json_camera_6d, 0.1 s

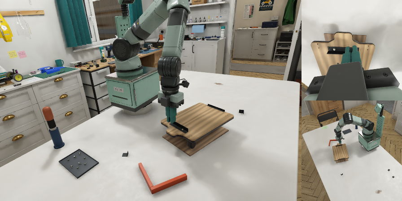R 87 78 768, 8 91 42, -76 -22 61, 6. Camera 517, -8 -91 -41
{"arm": {"position": [0.087, 0.078, 0.768], "rotation": [-0.644, 0.364, -0.673, -0.761, -0.216, 0.612], "gripper": 0.006}}

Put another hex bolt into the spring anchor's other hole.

{"arm": {"position": [0.086, 0.081, 0.767], "rotation": [-0.660, 0.355, -0.662, -0.747, -0.217, 0.629], "gripper": 0.000}}
